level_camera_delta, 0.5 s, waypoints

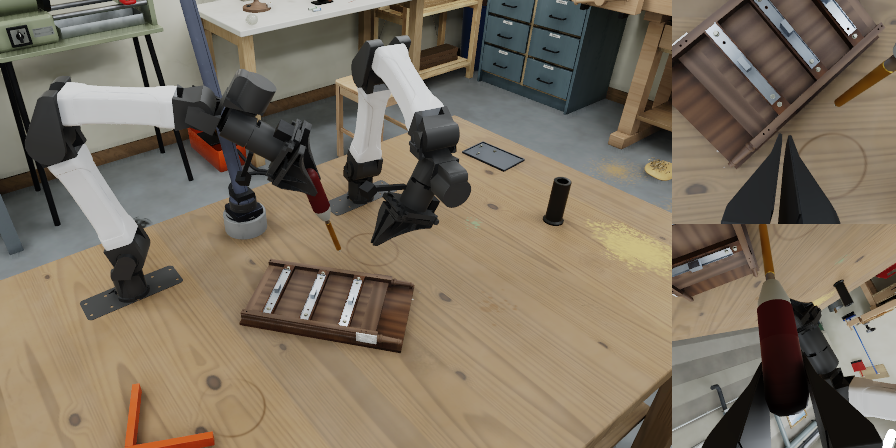R -53 547 907, 86 51 -2, 15 -21 97, 35. L 69 670 897, -39 92 -11, -39 -5 92, 6. Camera 782, -1 58 82, 100 2 0

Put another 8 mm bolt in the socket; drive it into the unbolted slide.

R434499504478472526495 L401529468524524504494
